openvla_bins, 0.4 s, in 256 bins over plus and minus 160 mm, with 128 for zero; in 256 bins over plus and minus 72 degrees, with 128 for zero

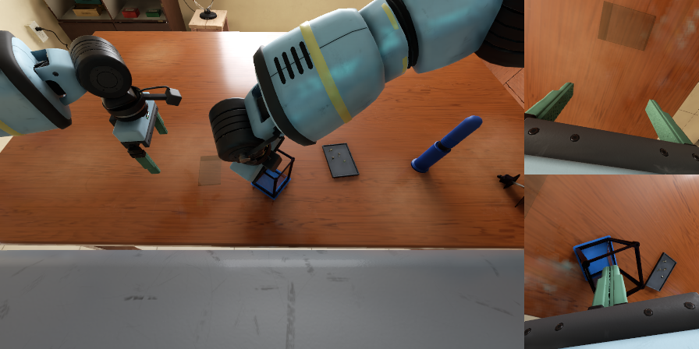R 16 -26 498, 25 17 95, 55 -83 1, 0. L -254 -64 508, 0 50 86, 9 86 -50, 110. Base. Head 0 60. Camera 1277, 0 -50 -87

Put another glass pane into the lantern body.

132 121 127 130 129 127 47 128 128 128 128 128 128 255 128 128 128 128 128
